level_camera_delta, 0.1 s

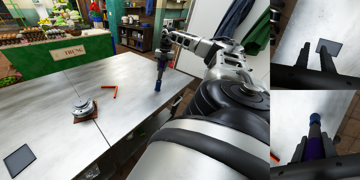R 179 314 596, 0 100 -1, 94 0 -34, 31. L -457 329 24, 0 100 0, -87 0 50, 24. Base. Head -50 40. Camera 500, 0 64 77, 100 0 0

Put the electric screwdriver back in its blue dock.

R500499500500500500490 L500500500500500500500 B500500500 E501500
